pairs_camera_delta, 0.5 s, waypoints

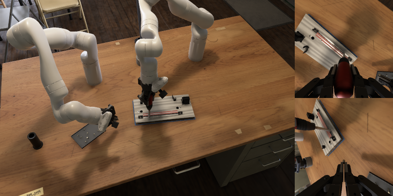R -163 98 1226, 42 14 90, -41 91 5, 2. L 9 6 1211, 1 64 77, -66 58 -47, 32. Camera 1109, 0 -63 -77

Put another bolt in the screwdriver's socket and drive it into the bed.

R: position x=+33 y=-1 z=+2 rotation rx=-3.9 ry=+5.9 rz=-20.5 grip=-2 | L: position x=+0 y=+3 z=+4 rotation rx=-0.1 ry=+0.0 rz=+0.0 grip=-32
